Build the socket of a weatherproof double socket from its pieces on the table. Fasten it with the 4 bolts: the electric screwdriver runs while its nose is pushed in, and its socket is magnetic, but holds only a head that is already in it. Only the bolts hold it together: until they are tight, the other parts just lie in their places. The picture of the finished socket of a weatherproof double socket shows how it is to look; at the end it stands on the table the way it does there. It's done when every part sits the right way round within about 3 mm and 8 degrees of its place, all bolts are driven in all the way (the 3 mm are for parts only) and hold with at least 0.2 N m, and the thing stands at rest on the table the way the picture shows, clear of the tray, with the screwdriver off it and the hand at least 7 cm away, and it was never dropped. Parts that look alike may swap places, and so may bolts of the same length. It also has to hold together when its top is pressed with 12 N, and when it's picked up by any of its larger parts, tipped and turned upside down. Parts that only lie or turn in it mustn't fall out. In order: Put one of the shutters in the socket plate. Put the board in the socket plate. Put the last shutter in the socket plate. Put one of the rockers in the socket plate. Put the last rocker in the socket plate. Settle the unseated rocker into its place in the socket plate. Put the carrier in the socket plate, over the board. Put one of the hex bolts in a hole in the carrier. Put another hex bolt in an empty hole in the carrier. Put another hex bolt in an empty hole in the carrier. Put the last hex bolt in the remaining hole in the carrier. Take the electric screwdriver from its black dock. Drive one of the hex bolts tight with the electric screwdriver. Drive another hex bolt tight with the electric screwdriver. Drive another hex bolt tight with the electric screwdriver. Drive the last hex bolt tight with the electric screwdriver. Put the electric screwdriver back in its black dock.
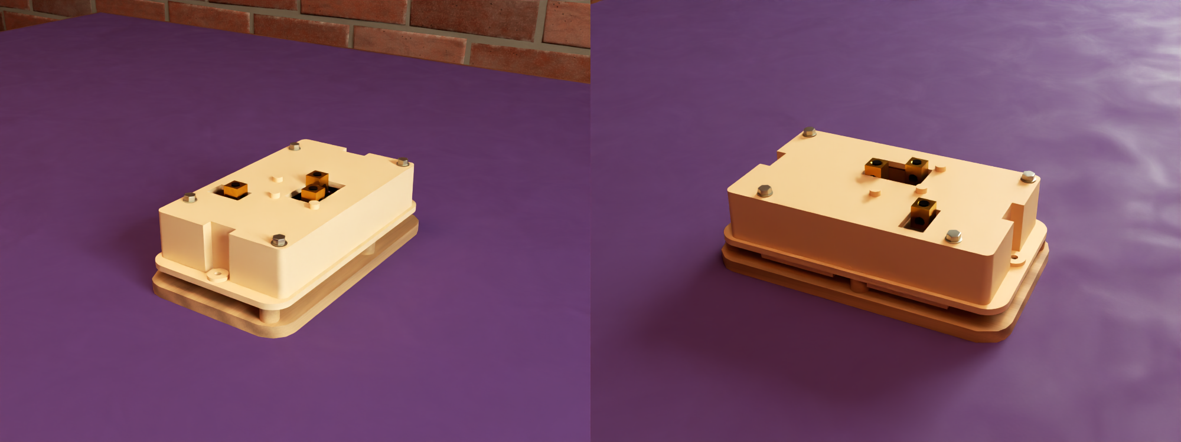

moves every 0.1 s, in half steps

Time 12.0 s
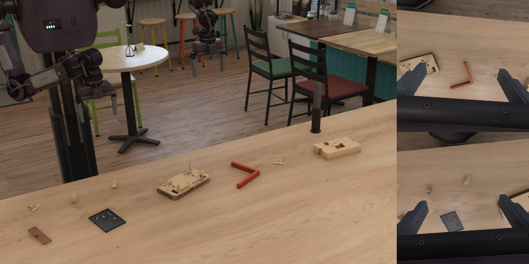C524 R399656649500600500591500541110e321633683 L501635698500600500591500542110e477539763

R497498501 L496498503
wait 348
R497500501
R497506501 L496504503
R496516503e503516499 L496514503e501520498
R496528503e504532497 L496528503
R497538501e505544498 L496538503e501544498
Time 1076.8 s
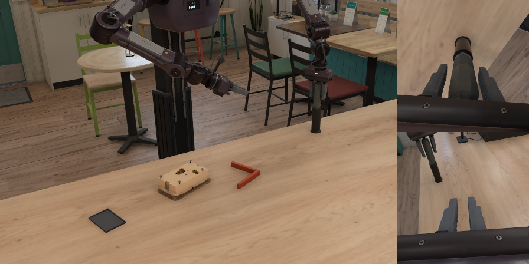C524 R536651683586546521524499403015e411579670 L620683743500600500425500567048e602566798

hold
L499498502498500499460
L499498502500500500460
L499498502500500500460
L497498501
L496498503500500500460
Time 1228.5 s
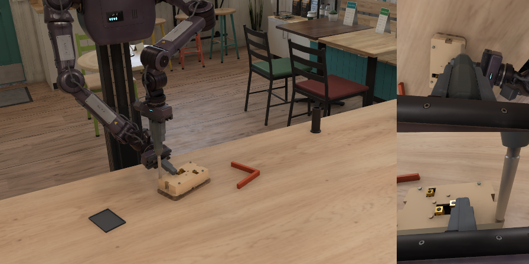C524 R465708634566532432429500430000e370629681 L453672630497600500425498566031e497576684

hold
L494510503500500500500
hold
L494510503
hold
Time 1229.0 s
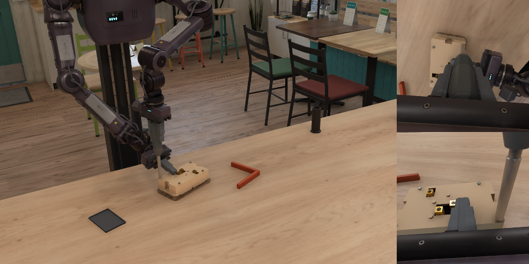C524 R465708634566532432429500430000e370629681 L452672630499600500425499566031e495576683

L496510503
L496510503501502503500
hold
hold
L498510504501500503500
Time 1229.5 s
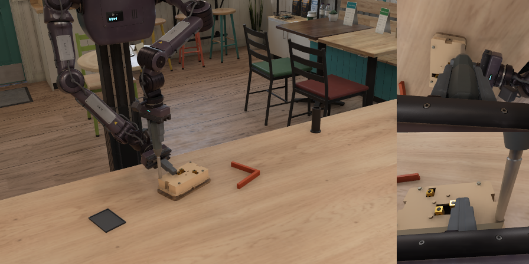C524 R465708634566532432429500430000e370629681 L452672630499600500425499566032e495576683

hold
hold
hold
hold
hold
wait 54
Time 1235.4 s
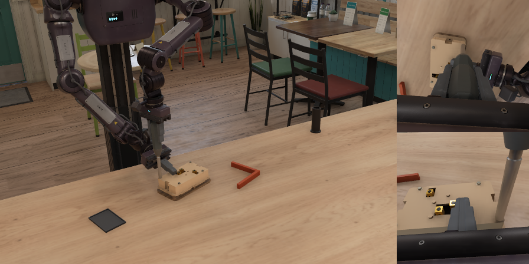C524 R465708634566532432429500430000e370629681 L452672630499600500425499566032e495576683

L498512504
hold
hold
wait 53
L497506505
L497498505
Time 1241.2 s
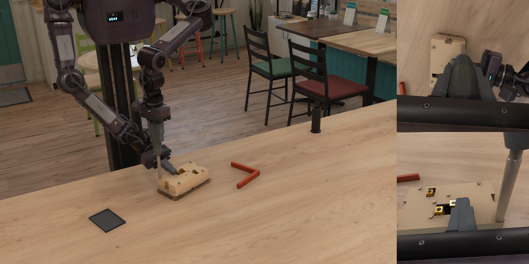C524 R465708634566532432429500430000e370629681 L452672630499600499425500566032e495576683

L498492504
L498488504
L498480504
L498468504
L500470504
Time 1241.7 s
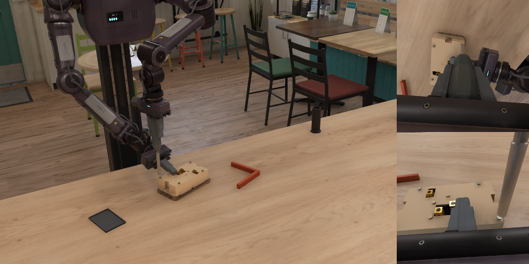C524 R465708633566532432429500430000e370629681 L451667630498600500425498566032e497574683

L499478502
L500488500
hold
hold
hold
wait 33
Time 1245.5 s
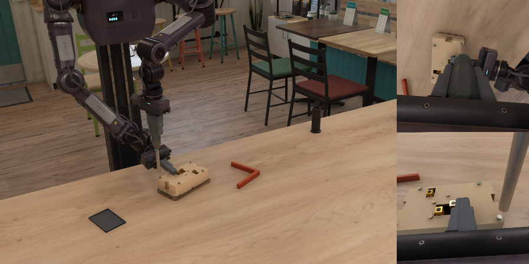C524 R465708633566532432429500430000e370629681 L451665630498600500425498566031e497573683

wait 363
R494510506 L503492499
R494502508 L508482489e496484495
R490492510 L517468477e494464490
R487480511e471496482 L530452466500498500500e490440488
R486470513 L546444465498494499500e498430492
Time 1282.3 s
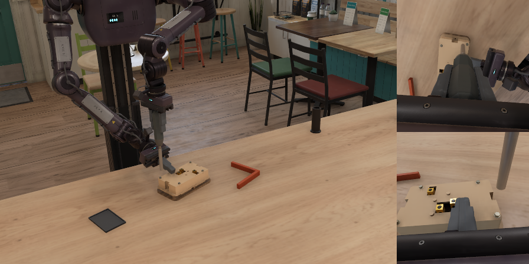C524 R463706635566534433429500430000e365629678 L455659625498600501425498566031e496565682

R483468518 L568448484498488499500
R481470524 L583460510500482500500e547464523
R478466529e462492491 L590470527500478500500e557462533
R473462533 L590480539500476500500
R467460537 L585486550500476500500
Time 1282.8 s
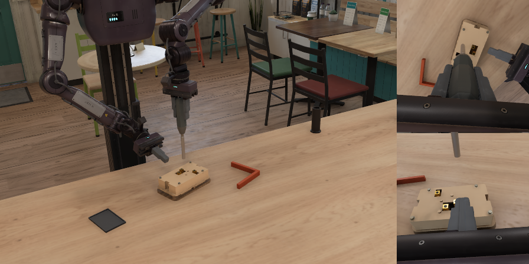C524 R457697641566535433429500430000e354627676 L477650627498600500414498552031e510554689

R465456536 L578486553500476500500
R465460536 L574490562501476498500
R468464535 L572492565501478498500
R472468531 L570494564501478498500
R476474524 L564496559501480498500e541494556
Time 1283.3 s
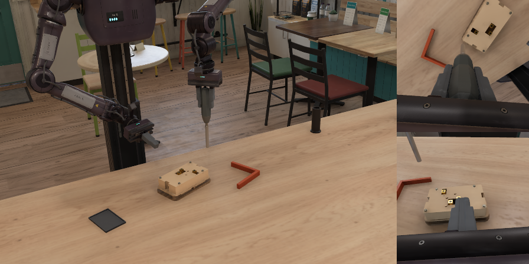C524 R448687650566535433429500430000e343624675 L498648643499600499405499531031e527553707

R479478518 L552496551501482498500
R485482515 L538496539500486500500
R488488510 L524496527500490500500
R492492507 L512496516
L503496506
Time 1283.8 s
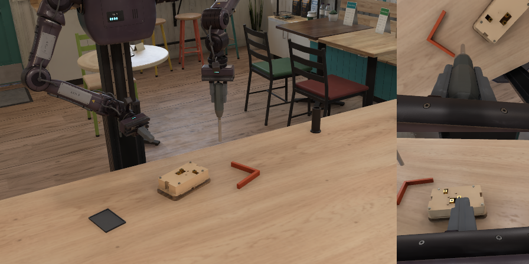C524 R445683654566534433429500430000e339623675 L508648652499600499402499520031e534552717

hold
hold
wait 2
L498496504
B499506503
B498518509
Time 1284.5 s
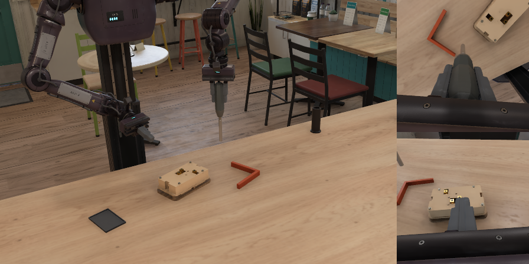C524 R445683654566534433429500430000e340623676 L509647653500600500402500520031e534552718

B497531515
B496542521
B495549525
B495551526
B495548524
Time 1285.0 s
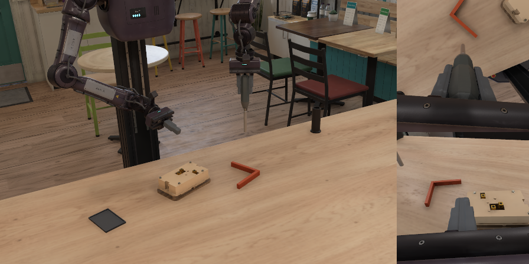C524 R473682670571534439435500424000e366623682 L537648674499600499401499512031e556552741

B496541520
B497531516
B498519510
B499508504
B501509504
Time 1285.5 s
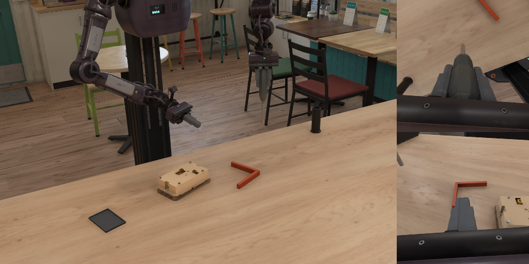C524 R489682681574534442439500421000e381623688 L553648688499600499400499507031e568552755

B501520510
B501533516
B501543521
B502549524
B502551524
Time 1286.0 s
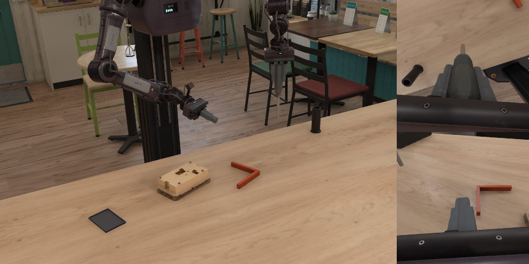C524 R510682693578534447444500417000e403623694 L574648705499600499400499500031e585552774

B501547522
L486494492501500498500 B501539519
B501529515
B500517509
hold
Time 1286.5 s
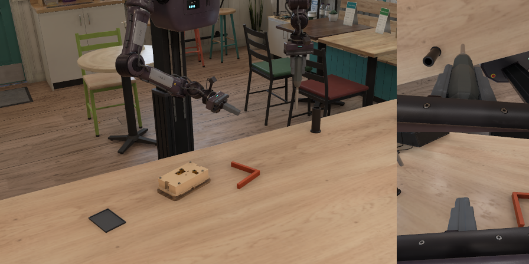C524 R531682708581534452449500414000e423623701 L594648723500600499400499494031e600552791

hold
hold
hold
hold
hold
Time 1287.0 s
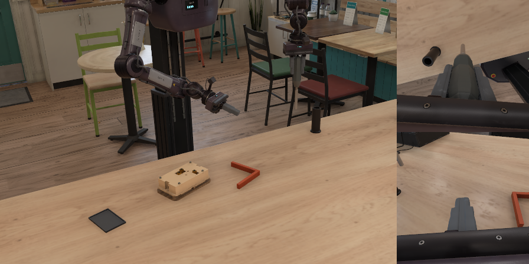C524 R530683707581534452449500414000e424623701 L593648723500600500400500494031e600552792

L500496504
hold
hold
hold
hold
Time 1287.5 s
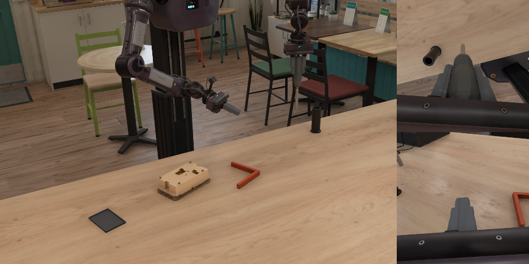C524 R531682708581534452449500414000e424623701 L593648723500600499400500494031e600552792

hold
hold
hold
hold
hold
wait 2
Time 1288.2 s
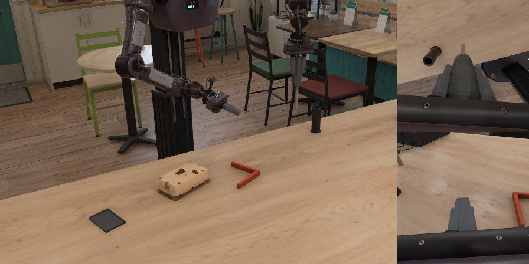C524 R531683708581534452449500414000e424623701 L593648723500600499400500494031e600552792

hold
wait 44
L507496508
L522496518
L541498533
L560498548
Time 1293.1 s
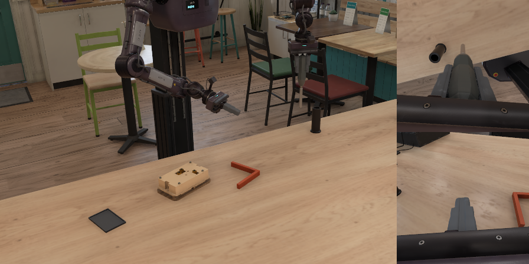C524 R531683708581534452449500414000e424623701 L600648728500600499400500494031e601552796

L570496556
L572496556
L564496550
L554496540
L537496529
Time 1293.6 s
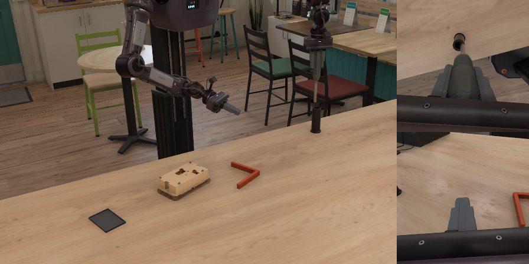C524 R531682708581534452449500414000e424623701 L618648741500600499400499494031e602552809

L522494518
L510494510
hold
hold
hold
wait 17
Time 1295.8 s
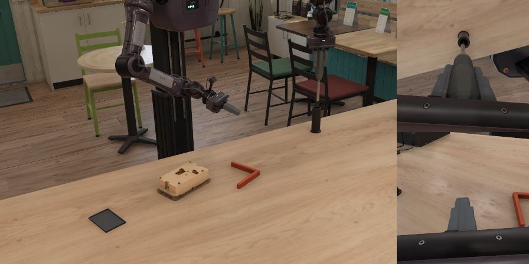C524 R531682708581534452449500414000e424623701 L621648743500600499400500494031e602553810

L494506499
L492520498
L494538499e501510480
Re503500499 L496554500
L497564501e500524475
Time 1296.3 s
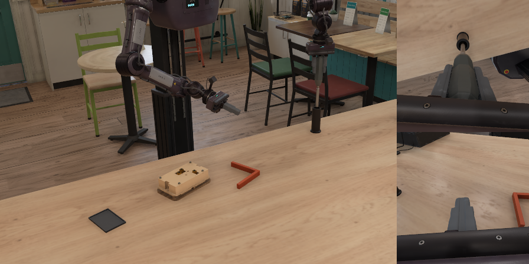C524 R531682708581534452449500414000e424622702 L620656742500600499400500494031e602556808

Re499506497 L496564503
L496560498e499524472
Re498508495 L494566503
L496552498e497524471
Re500506496 L495548504
